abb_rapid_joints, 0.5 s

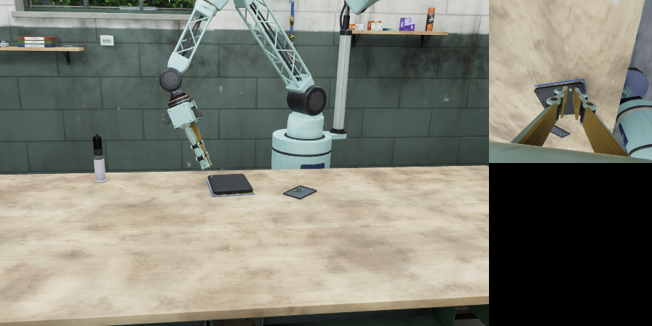R joints 75 36 115 25 48 -158, 291 -556 88, 24 33 -91, -88 46 -7, 16. Torso joints 11. Base. Camera 1873 -915 580, -91 30 -29, 31 95 2
MoveAbsJ [74.9,35.6,114.5,25.3,48.3,-158.2], vmax, fine, tool0;
g_MoveTo 15.7;
Set_torso [10.8];
Set_base [0.0,0.0,0.0];

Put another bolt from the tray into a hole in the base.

MoveAbsJ [74.9,35.6,114.3,25.2,48.8,-158.1], vmax, fine, tool0;
